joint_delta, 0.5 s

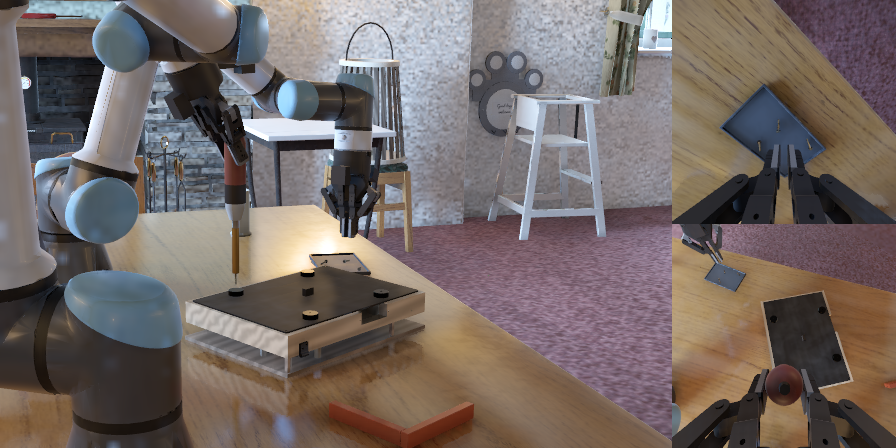R joints 58 -6 113 128 109 38, 278 41 298, 45 12 -88, 28 -96 1, 33. L joints -14 17 111 124 85 27, 598 391 82, -6 -10 -99, 65 -76 4, 8. Camera -56 -1439 525, 32 92 -22, 95 -32 2

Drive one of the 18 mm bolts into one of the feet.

R500499499499501500490 L511534541618545500501
